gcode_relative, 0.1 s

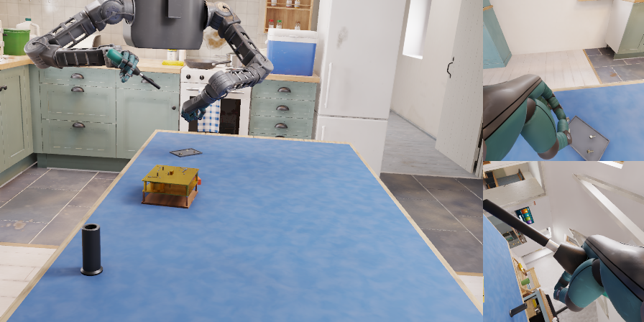R 508 -306 346, 77 -34 -54, 64 42 64, 0, tips 15 33 123, 19 40 121, 6 41 78, -9 37 75. L 357 2 151, -44 21 -87, 30 95 8, 0, tips 18 -39 106, 19 -52 108, 6 -44 64, -10 -43 57. Base. Camera 2166 -743 567, -84 46 -28, 46 89 6

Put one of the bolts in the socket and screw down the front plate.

T2 G91 G1 X4.5 Y1.8 Z2.4 A0.8 B1.4 C3.8 S0.0
